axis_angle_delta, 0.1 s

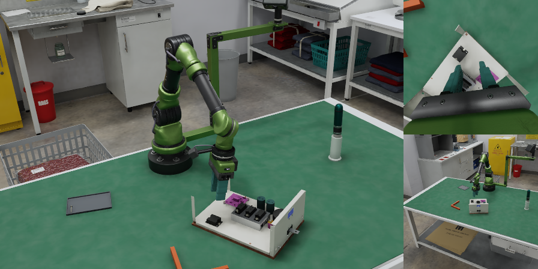R 393 -11 103, -3 -14 -99, -98 20 0, 40. Camera 1417 -569 905, -79 40 -46, 47 88 -4

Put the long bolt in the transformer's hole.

position: -1.2 -1.4 0.3; rotation: -0.15 0.09 -0.98 9.1; gripper: 3.5
